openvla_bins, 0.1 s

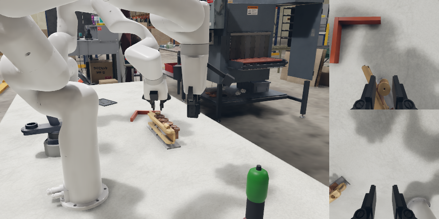R 83 -6 788, 2 96 29, -27 28 -92, 26. L -33 -21 1248, 7 68 73, 99 2 -11, 27. Camera 1201, -1 -96 -29

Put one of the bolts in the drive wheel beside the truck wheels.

128 128 128 128 128 128 74 128 125 127 128 128 128 77
